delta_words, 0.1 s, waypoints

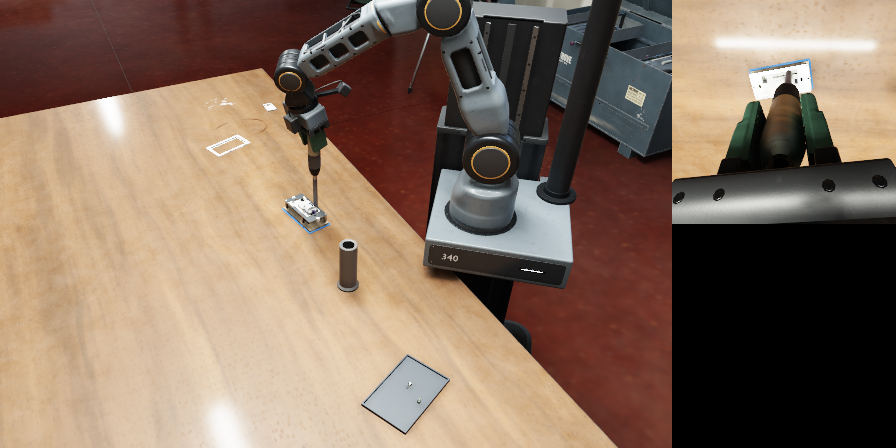R -52 708 1227, 21 96 17, 58 1 -81, 30. Base. Camera 934, 0 61 79, 100 0 0

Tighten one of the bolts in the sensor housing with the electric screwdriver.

R right 2 away 4 tipnear 1 close 30 B500500500
